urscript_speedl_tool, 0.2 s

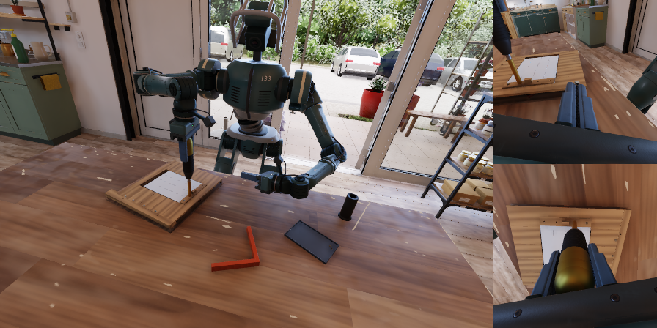R -162 358 637, -1 100 0, -20 0 -98, 36. L 32 461 697, -86 16 49, 51 31 80, 2. Base. Camera 563, 4 51 86, 100 -8 0

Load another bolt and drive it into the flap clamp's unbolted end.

speedl(in_tool([0.000, 0.000, -0.033, 0.00, 0.00, 0.00]), a=5) # right
rq_move(254) # right
speedl(in_tool([0.000, 0.000, 0.000, 0.00, 0.00, 0.00]), a=5) # left
rq_move(255) # left
set_base([0.000, 0.000, 0.00])
